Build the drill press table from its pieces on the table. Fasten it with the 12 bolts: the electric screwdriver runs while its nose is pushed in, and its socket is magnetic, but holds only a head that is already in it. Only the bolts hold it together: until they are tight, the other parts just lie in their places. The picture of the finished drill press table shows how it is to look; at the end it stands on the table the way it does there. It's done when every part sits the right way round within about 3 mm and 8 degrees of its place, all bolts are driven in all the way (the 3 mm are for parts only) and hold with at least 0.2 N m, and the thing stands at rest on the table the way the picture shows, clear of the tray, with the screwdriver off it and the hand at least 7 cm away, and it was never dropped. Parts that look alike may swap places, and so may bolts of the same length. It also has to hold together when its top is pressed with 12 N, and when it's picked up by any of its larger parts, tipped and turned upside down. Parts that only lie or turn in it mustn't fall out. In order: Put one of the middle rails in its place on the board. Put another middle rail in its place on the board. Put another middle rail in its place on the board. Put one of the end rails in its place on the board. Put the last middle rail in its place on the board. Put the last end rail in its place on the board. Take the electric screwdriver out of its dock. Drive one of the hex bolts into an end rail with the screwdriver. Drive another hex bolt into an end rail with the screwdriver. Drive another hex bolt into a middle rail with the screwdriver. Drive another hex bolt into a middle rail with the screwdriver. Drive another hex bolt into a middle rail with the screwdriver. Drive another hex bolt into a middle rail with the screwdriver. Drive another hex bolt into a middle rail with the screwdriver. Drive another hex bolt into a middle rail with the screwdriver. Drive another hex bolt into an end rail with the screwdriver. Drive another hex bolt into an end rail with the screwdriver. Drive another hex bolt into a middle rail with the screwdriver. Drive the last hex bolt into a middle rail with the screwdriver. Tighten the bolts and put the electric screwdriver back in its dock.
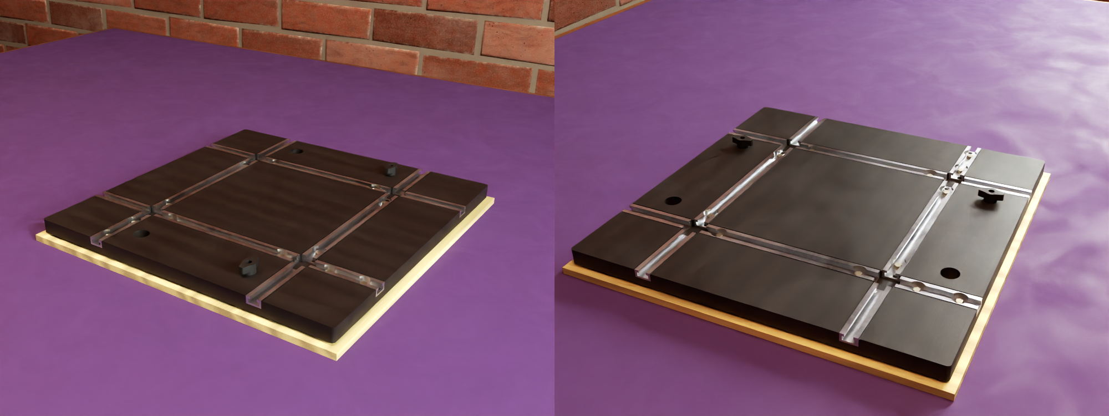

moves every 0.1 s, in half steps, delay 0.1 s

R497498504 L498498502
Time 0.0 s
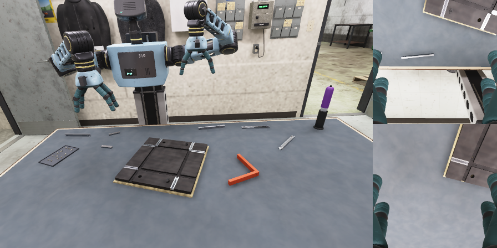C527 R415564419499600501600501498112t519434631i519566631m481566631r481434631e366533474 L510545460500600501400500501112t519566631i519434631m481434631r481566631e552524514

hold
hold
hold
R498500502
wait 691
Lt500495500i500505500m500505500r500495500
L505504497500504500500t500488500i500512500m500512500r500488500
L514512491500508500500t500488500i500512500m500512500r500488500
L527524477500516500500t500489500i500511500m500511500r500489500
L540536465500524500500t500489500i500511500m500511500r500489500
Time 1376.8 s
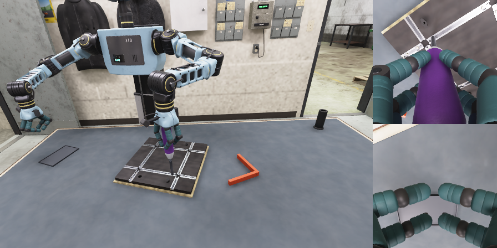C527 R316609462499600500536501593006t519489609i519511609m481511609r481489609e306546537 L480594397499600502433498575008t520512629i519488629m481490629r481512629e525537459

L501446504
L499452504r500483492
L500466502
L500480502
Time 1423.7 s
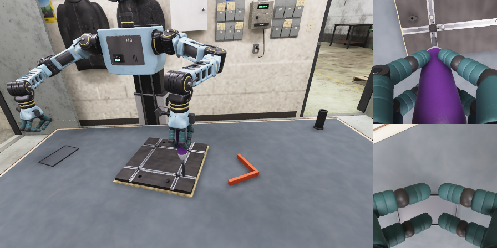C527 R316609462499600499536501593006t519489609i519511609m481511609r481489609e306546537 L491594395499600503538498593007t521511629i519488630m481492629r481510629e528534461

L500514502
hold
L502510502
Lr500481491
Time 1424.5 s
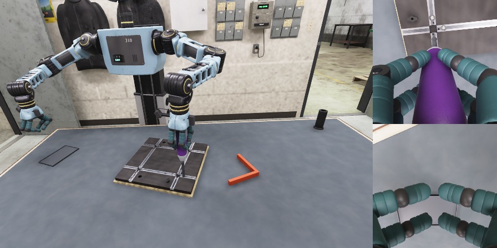C527 R316609462499600499536501593006t519489609i519511609m481511609r481489609e306546537 L491595395498600502537498593007t521511629i519488630m481493628r481510629e527535461

hold
hold
hold
hold
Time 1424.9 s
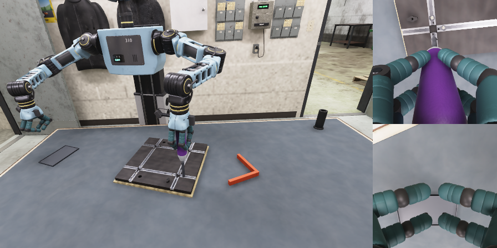C527 R316609462499600499536501593006t519489609i519511609m481511609r481489609e306546537 L491595395498600502538498593007t521511629i519488630m481493628r481510629e527535461

hold
Lt497490496i500518492m500513494r500485493
Lt497493498i500513495m500508497r500489496
Lt497496499i500509496m500504498r500493497
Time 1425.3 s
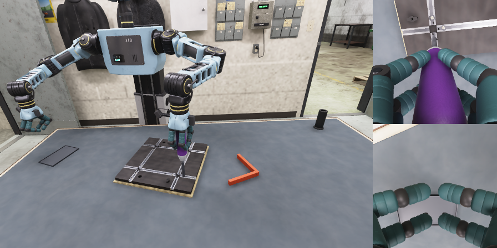C527 R316609462499600499536501593006t519489609i519511609m481511609r481489609e306546537 L491595395498600502538498593007t521511629i519488630m481493628r481510629e527535461

Lt498497499i500507497m500502499r500495498
Lt498498499i500505498m500501499r500497499
Lt498499500i500504499m500499500r500499500
Li500503499
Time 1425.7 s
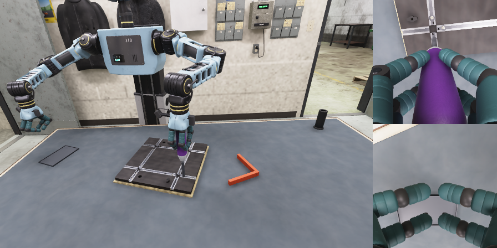C527 R316609462499600499536501593006t519489609i519511609m481511609r481489609e306546537 L491595395499600503538498593009t521512630i519487630m481491629r481511629e527535461

Lt498500500i500502499m500498501r500500501
Lm500498501r500501500
Li500501500
Lm500497501
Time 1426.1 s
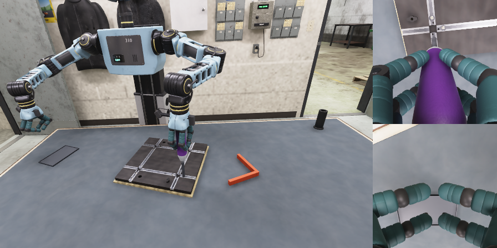C527 R316609462499600499536501593006t519489609i519511609m481511609r481489609e306546537 L491595395499600503538498593010t521512630i519486630m481491629r481511630e527535461

Lt498500501
Li500502500m500498501
Lt498495499i500509497m500505499r500494498
Lt498490496i500517493m500513495r500486494
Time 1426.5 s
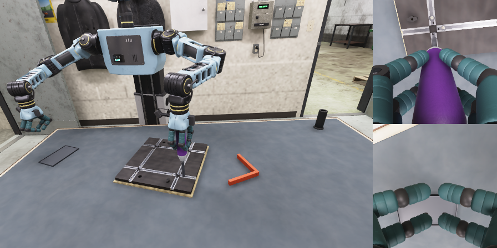C527 R316609462499600499536501593006t519489609i519511609m481511609r481489609e306546537 L491595395498600503538498593010t521512630i519486630m481490629r481511629e527535461

L502506502t498487494i500522489m500518491r500481491
hold
L502502502
L502498502
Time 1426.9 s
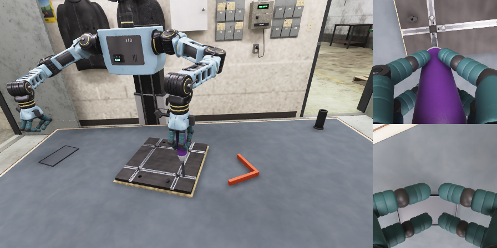C527 R316609462499600499536501593006t519489609i519511609m481511609r481489609e306546537 L491595395498600503538498593007t521511630i519487630m481492629r481510629e527535461

L502488502
L501478504
L501464504
L500448502
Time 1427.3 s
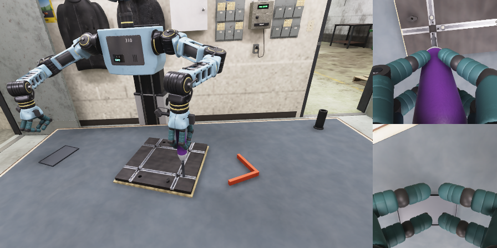C527 R316609462499600500536501593006t519489609i519511609m481511609r481489609e306546537 L491594395499600503538498593007t521511630i519487630m481492629r481510629e528535461

L501446504e501480496
L502454502
L502470502
hold
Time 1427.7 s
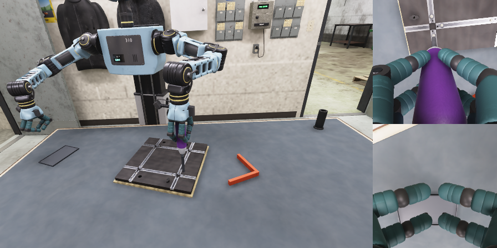C527 R316609462499600499536501593006t519489609i519511609m481511609r481489609e306545537 L492586395499600502538498593007t521511630i519487630m481492629r481510629e529532461

hold
hold
hold
hold
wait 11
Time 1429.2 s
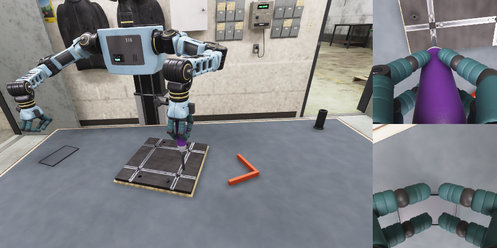C527 R316609462499600500536501593006t519489609i519511609m481511609r481489609e306545537 L492585395499600503538498593007t521511630i519487630m481492629r481510629e528531461

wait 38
L501496506
L501496515
L502494529
L503492552500498500500
L507492573
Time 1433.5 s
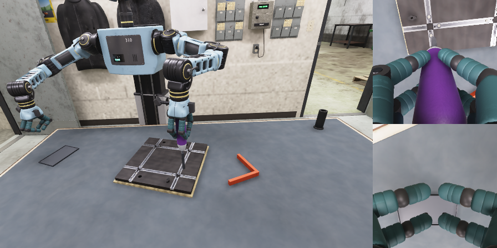C527 R316609462499600500536501593006t519489609i519511609m481511609r481489609e306545537 L492585397499600503538498593007t521511630i519487630m481492629r481510629e530531462

L510492596500496500500
L513494611
L514498617502496500500
L514504617502496500500
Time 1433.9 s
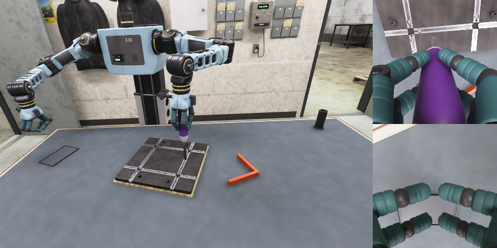C527 R316609462499600500536501593006t519489609i519511609m481511609r481489609e306545537 L494584412499600502536499593007t521511630i519487630m481492629r481510629e538528471

L511514602
L509522586
L506530559504498501500
L504530538
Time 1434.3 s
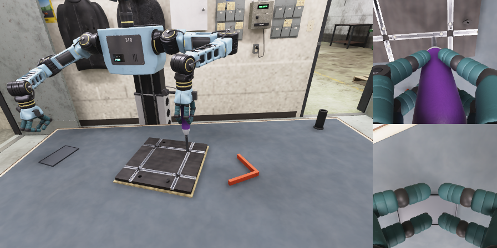C527 R316609462499600499536501593006t519489609i519511609m481511609r481489609e306545537 L495587428499600502534499594007t521511630i519488630m481493629r481510629e546521483

L504524519
L502516511
L501508504
hold
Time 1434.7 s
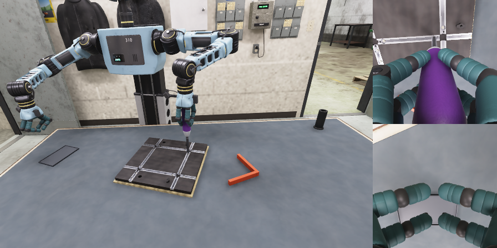C527 R316609462499600500536501593006t519489609i519511609m481511609r481489609e306545537 L496591431499600503534498594007t521511630i519488630m481493629r481510629e547520486

hold
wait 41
L500500502
hold
L500502502
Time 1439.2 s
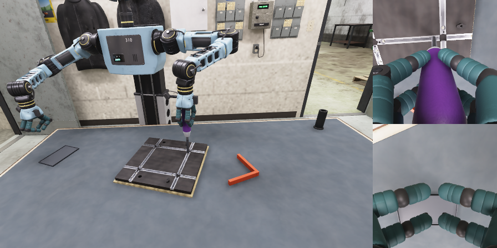C527 R316609462499600499536501593006t519489609i519511609m481511609r481489609e306545537 L496592431499600503534498594007t521511630i519488630m481493629r481510629e547520486

L500502502
L500504502
L500504502
L500506502
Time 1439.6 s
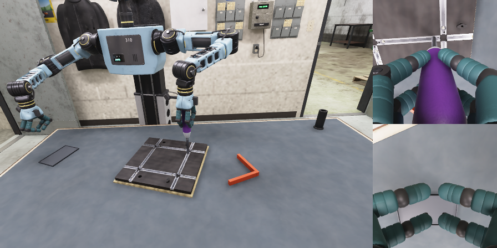C527 R316609462499600499536501593006t519489609i519511609m481511609r481489609e306545537 L496593431499600503534498594007t521511630i519488630m481493629r481510629e547520485

L500506502
L502508502
L502508502
L502510502
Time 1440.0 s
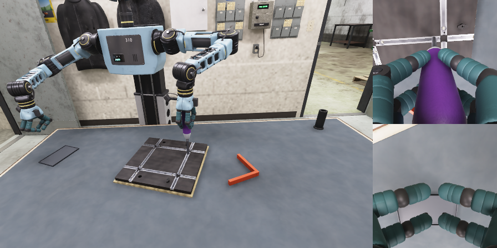C527 R316609462499600499536501593006t519489609i519511609m481511609r481489609e306545537 L496594431499600503534498594007t521511630i519488630m481493629r481510629e546520485

hold
L502508500
hold
hold
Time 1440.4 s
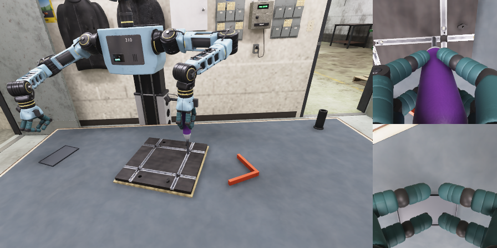C527 R316609462499600499536501593006t519489609i519511609m481511609r481489609e306545537 L496595431499600503533498594006t522510629i519487630m481494628r481510629e546521485

hold
hold
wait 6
Lt497490495i500519491m500513493r500484492
Lt497494497i500514494m500507496r500489495
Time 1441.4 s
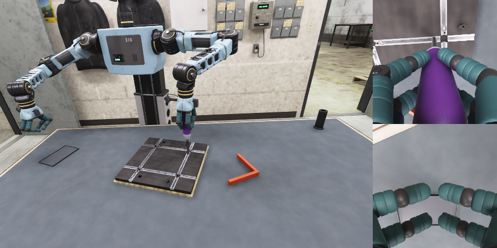C527 R316609462499600499536501593006t519489609i519511609m481511609r481489609e306545537 L496595431499600503534498594006t522510629i519487630m481494628r481510629e546521485

Lt497496498i500510496m500504498r500493497
Lt497498499i500507497m500501499r500496498
Lt497498500i500505498m500499500r500498499
Lt497499500i500504499r500499500
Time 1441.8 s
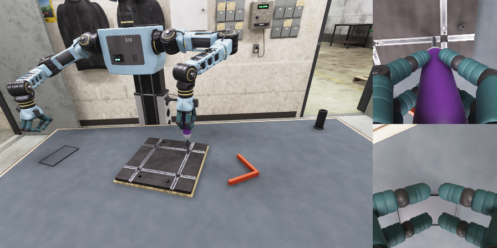C527 R316609462499600499536501593006t519489609i519511609m481511609r481489609e306545537 L496595431499600503534498594008t521512630i519487630m481492628r481510629e546521485

Lt498499500i500503499m500498501r500500501
Lt498500500i500502499m500498501r500501500
Lm500497501r500501500
Li500502500
Lt498500500i500501500r500502501
hold
Lt498501501m500497502
Lt498497499i500506498m500502500r500496499
Lt498492497i500514494m500510496r500489495
Lt498487494i500522489m500517491r500481490
L500504502
L500502502r500482491
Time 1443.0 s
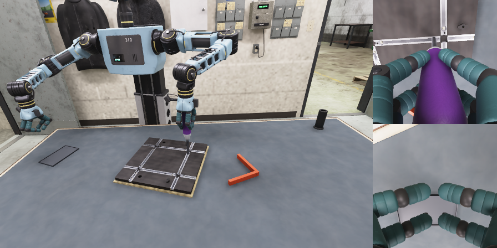C527 R316609462499600499536501593006t519489609i519511609m481511609r481489609e306545537 L496595431499600503534498594008t521511630i519487630m481493628r481510629e546521485

L500498502
L500490502
L500480502
L500468502
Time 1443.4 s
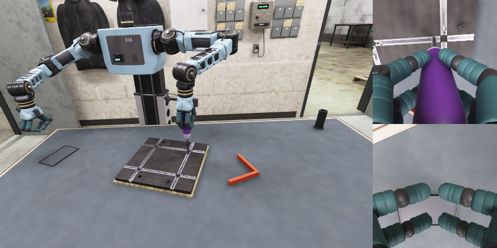C527 R316609462499600499536501593006t519489609i519511609m481511609r481489609e306545537 L496594431499600503534498594007t521511629i519487630m481493628r481510629e546520485

L500452502
L501448506
L501452504
L501466504
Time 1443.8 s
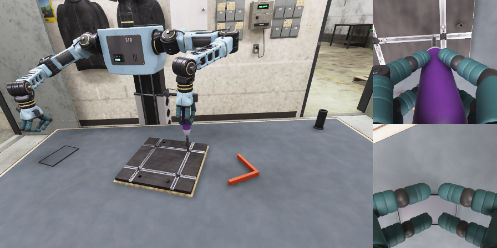C527 R316609462499600500536501593006t519489609i519511609m481511609r481489609e306545537 L496589431499600503534498594007t521511629i519487630m481493628r481510629e547519486

hold
hold
L500496502
L500496502
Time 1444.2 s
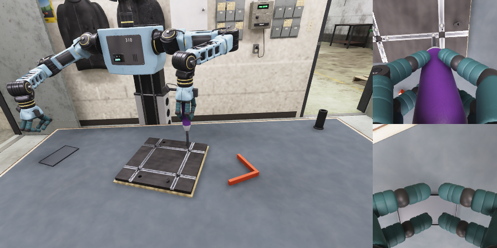C527 R316609462499600500536501593006t519489609i519511609m481511609r481489609e306545537 L496585431499600503534498594007t521511629i519487630m481493628r481510629e547518487

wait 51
L499496504
L494496509
L490498516
L484504525
L483510531500498500500
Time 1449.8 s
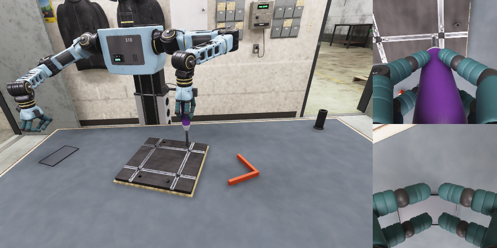C527 R316609462499600500536501593006t519489609i519511609m481511609r481489609e306545537 L496585432499600503534498594007t521511629i519487630m481493628r481510629e547518487

L483516533
L485520532
L491522523
L495524513
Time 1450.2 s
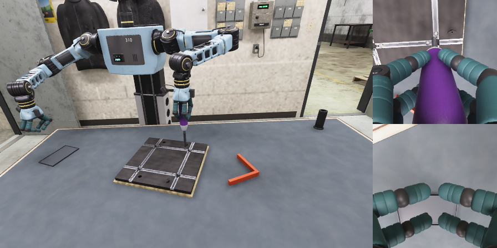C527 R316609462499600499536501593006t519489609i519511609m481511609r481489609e306545537 L493587437499600503533498594007t521511629i519487630m481493628r481510629e548517488

L498520508
L499514504
L499506504
hold
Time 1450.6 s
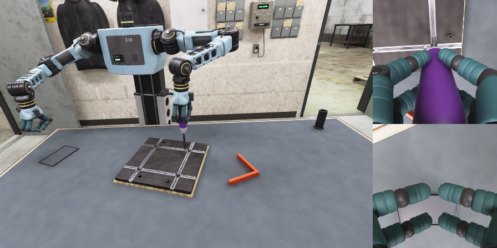C527 R316609462499600500536501593006t519489609i519511609m481511609r481489609e306545537 L492591438499600503533497594007t521511629i519487630m481493628r481510629e547518488

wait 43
L500498502
hold
L500500500
hold
L500502502
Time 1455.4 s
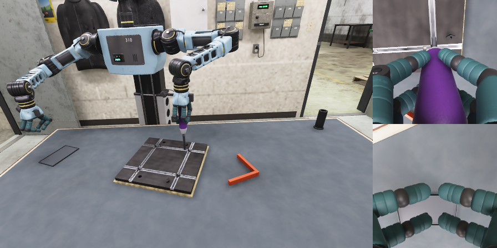C527 R316609462499600499536501593006t519489609i519511609m481511609r481489609e306545537 L492592439499600503533497594007t521511629i519487630m481493628r481510629e547518488

L502502502
L502504502
L500504502
L500504502
